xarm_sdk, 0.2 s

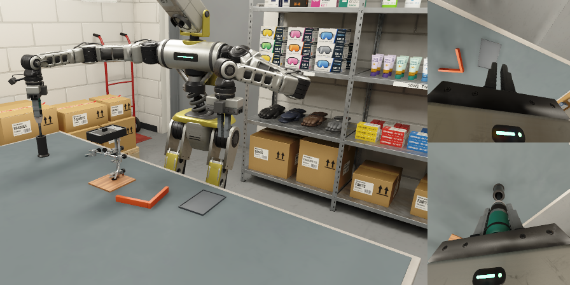R 450 -519 193, 1 -1 -100, -71 -70 1, 34. L 399 330 233, 0 1 -100, 0 100 1, 10. Base. Camera 1419 835 595, -83 -44 -33, -48 88 2
right.set_servo_cartesian([450.4, -518.7, 193.0, 179.7, -0.7, -45.2])
right.set_gripper_position(263)
left.set_servo_cartesian([399.2, 329.6, 232.7, 179.7, -0.1, 180.0])
left.set_gripper_position(75)
base.move(0.0, 0.0, 0.0)

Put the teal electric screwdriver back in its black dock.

right.set_servo_cartesian([450.4, -518.7, 173.0, 179.7, -0.8, -45.2])
right.set_gripper_position(0)
left.set_servo_cartesian([399.1, 329.8, 232.6, 179.7, -0.1, 180.0])
left.set_gripper_position(76)
